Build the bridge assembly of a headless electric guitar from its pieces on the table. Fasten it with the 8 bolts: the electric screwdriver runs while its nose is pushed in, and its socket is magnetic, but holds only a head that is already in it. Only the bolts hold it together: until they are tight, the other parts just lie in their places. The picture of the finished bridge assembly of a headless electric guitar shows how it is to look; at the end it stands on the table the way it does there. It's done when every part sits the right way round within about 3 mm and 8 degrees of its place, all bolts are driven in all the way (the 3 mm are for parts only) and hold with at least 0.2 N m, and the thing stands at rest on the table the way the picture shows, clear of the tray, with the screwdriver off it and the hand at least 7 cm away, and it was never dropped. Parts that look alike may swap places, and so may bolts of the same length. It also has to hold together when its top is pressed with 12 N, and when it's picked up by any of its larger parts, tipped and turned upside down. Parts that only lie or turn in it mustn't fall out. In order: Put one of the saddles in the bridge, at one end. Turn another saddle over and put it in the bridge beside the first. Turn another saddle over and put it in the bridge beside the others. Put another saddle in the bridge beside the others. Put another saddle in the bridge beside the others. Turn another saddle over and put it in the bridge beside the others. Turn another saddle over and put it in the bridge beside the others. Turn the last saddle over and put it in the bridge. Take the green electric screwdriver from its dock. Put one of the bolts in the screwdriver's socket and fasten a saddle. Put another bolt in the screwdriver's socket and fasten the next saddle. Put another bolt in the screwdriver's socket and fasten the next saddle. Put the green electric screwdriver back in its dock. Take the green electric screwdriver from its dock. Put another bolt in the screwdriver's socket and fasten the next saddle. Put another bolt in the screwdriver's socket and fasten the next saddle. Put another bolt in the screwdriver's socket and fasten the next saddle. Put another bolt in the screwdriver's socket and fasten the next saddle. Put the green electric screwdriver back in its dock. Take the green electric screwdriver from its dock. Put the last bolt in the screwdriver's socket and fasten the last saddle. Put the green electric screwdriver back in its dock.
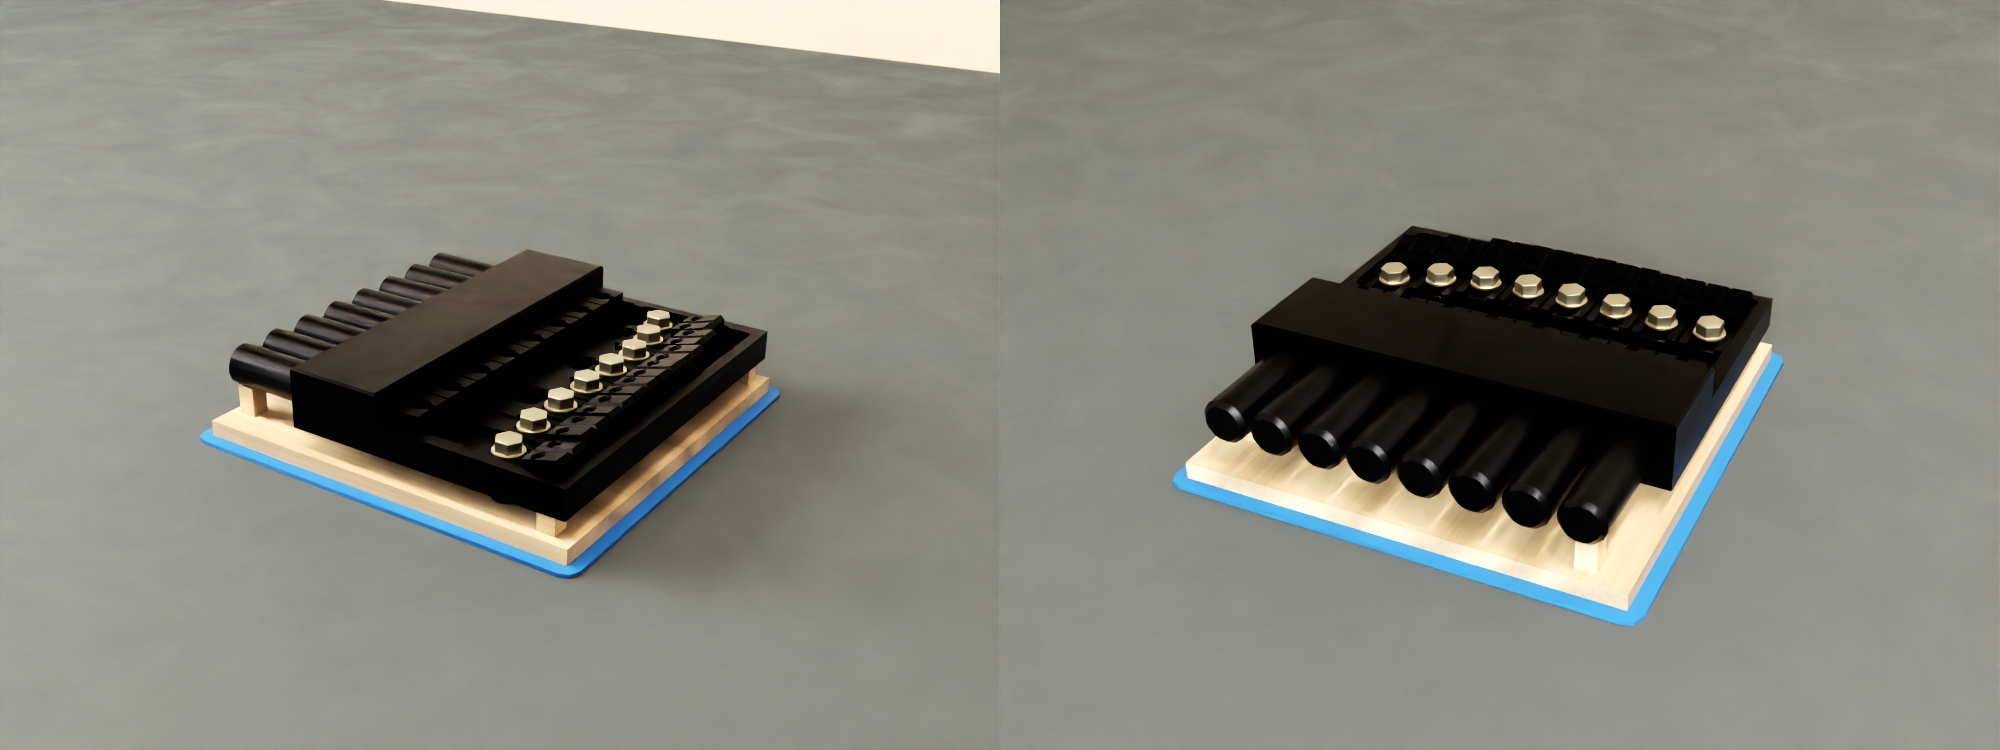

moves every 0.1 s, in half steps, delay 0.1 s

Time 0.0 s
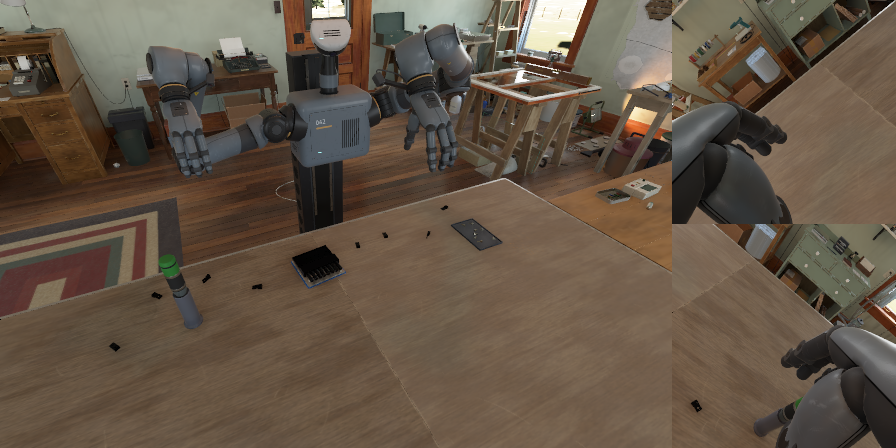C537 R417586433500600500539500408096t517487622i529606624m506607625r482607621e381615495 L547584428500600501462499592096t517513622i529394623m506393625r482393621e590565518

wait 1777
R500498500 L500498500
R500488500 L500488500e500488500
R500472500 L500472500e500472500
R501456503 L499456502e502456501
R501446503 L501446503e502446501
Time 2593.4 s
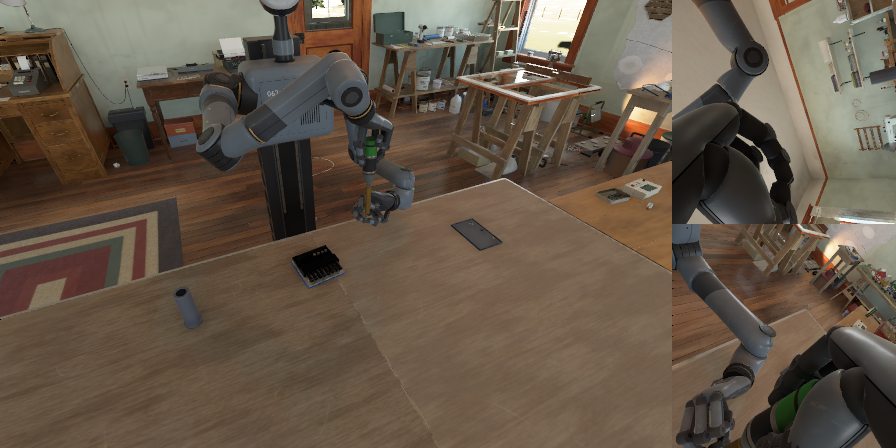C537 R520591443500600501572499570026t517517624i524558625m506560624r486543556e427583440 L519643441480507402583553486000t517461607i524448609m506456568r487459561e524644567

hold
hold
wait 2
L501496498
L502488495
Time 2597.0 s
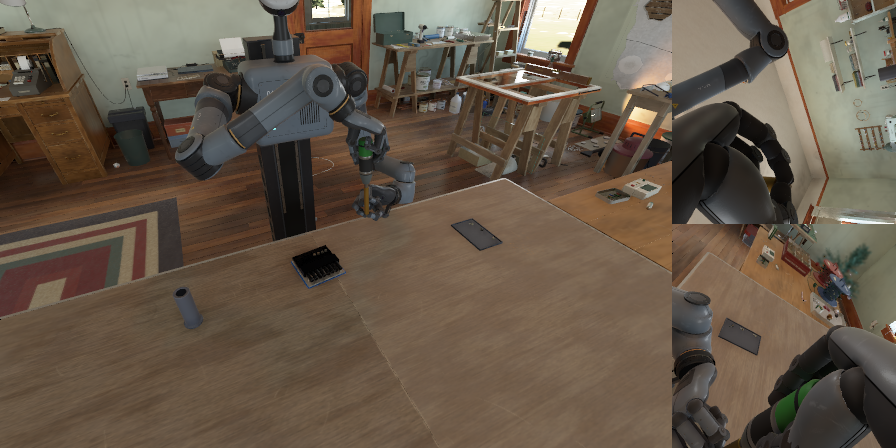C537 R519591443507600500599493509026t517517624i524558625m506561624r486543556e413589439 L519637440480507402584553486000t517461607i524449609m506456568r487459561e526644566

R511500481513534506500
R515500487510532511500
R517500490504532515500
R520500500498534514500
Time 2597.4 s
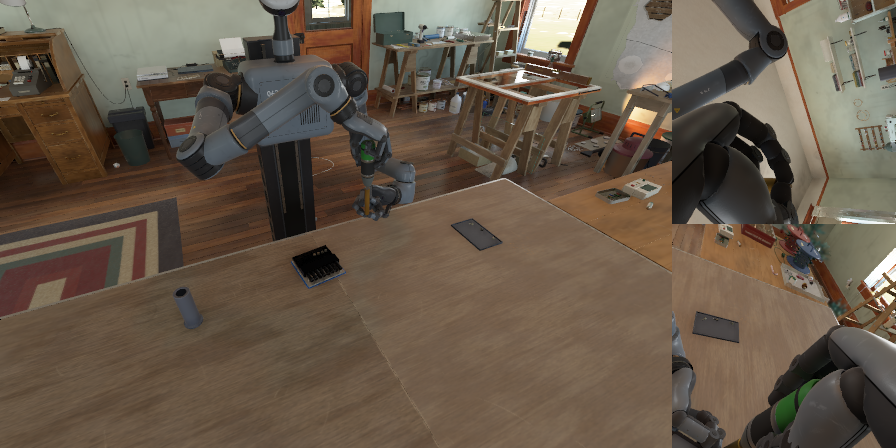C537 R521592438503600508599498483026t517517624i524558625m506561624r486543556e415588439 L519637440480507402584553486000t517461607i524449609m506456568r487459561e526644566

R518500508493534512500
R514500513489532510500t502529493
R508498517486528507500
R500498520487516501500
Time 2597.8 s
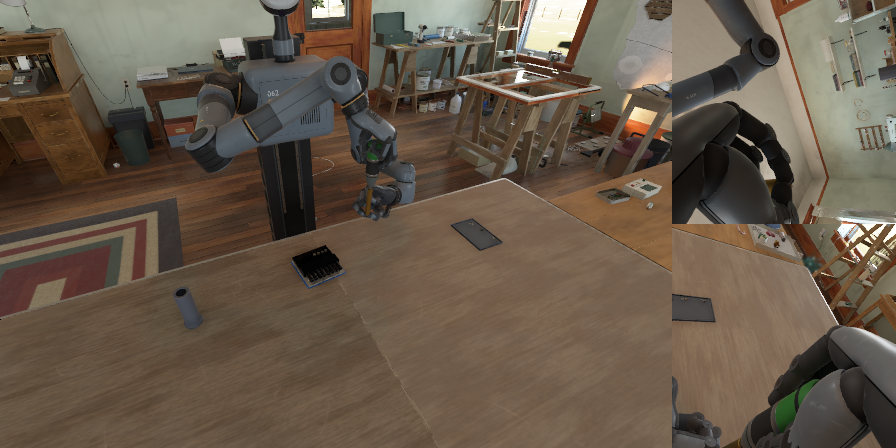C537 R525592439496600504591506459026t517517624i524558625m506561624r486543556e422583439 L520637440480507402583553486000t518462608i524449609m506456568r487459561e526644566

R495498522488504497500
R486498516490498493500 Li500504497
R483498510493498490500
R481498498500500489500
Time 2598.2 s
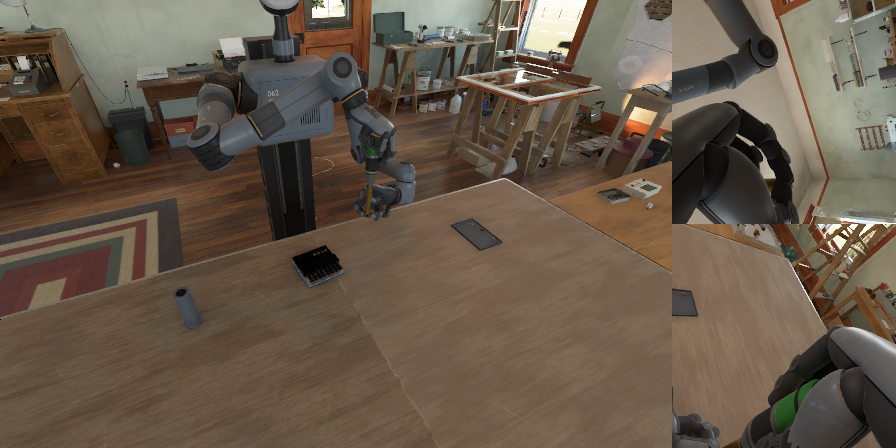C537 R524592442497600496588500453026t517517624i524558625m506561624r486543556e422583439 L520637440480506402583553486000t517462608i524449609m506456568r487459561e526644566

R487500490506500492500 L500500500
R498500486510500498500
R506498487509500504500
R505498493t503530493
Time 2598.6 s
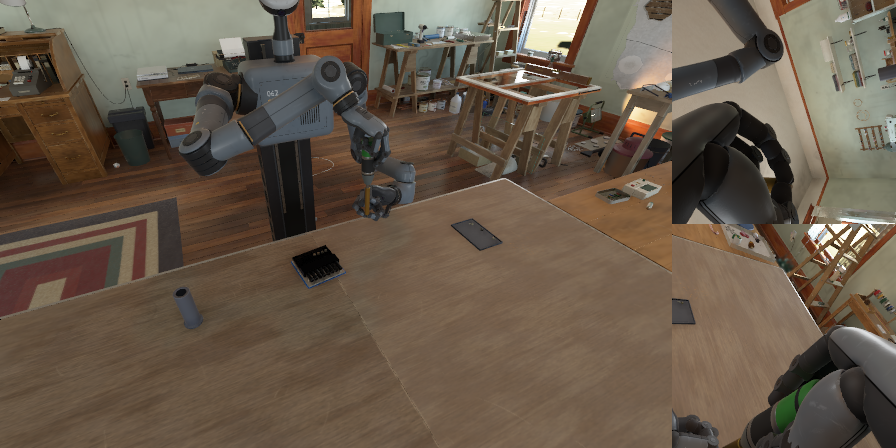C537 R522592441503600499588497453026t517517624i524558625m506561624r486543556e417586439 L519637440480507402584553486000t517462608i524449609m506456568r487459561e526644566

hold
hold
hold
Re520540513
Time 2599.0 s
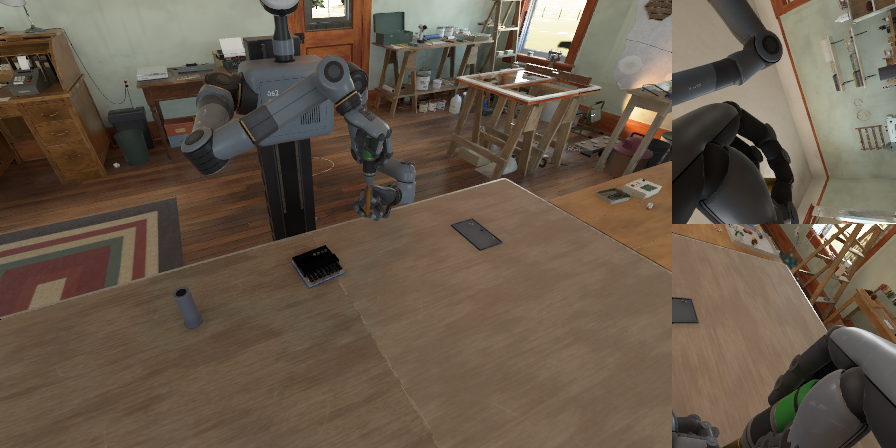C537 R522592440501600501588499453026t517517624i524558625m506560624r486543556e418585439 L520637440480507402583553486000t517462608i524449609m506456568r487459561e526644566

hold
R502500501
hold
hold
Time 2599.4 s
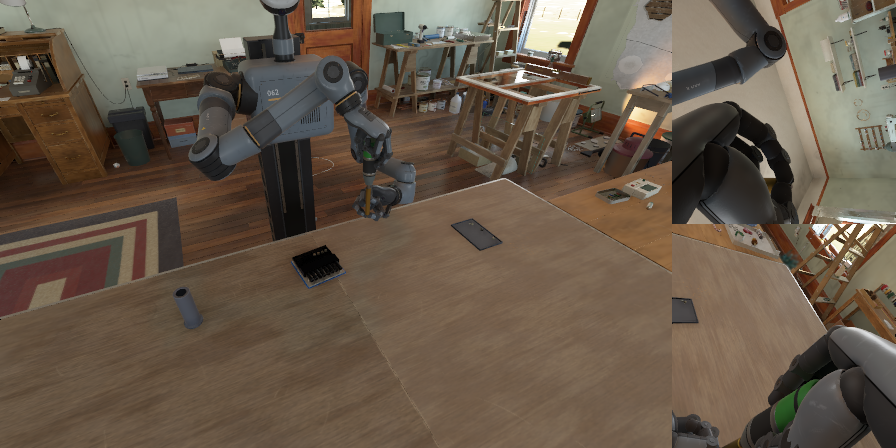C537 R523592440501600501588499453026t517517624i524558625m506560624r486543556e421590440 L520637440480507402583553486000t517462608i524449609m506456568r487459561e526644566

Rt501530493 Lr500499499
Lm500500499
Lm500500498r500499498
Rt502530492 Lt500498499i500503497
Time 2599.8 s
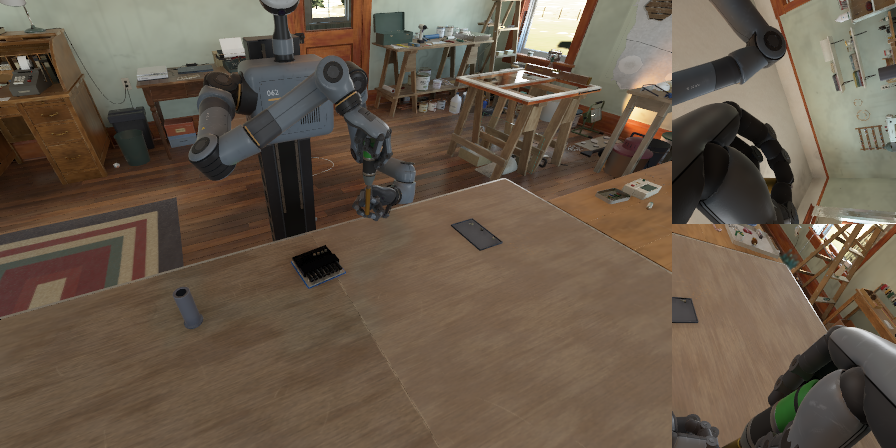C537 R522592440501600501588499453026t517517624i524558625m506560624r486543556e421590440 L520637440480507402583553486000t517462608i524449609m506456568r487458561e526644566

L499500502i500503498
L499504502m500500501
L500510500r500501501
L500520500t501499500i500502499m500500502
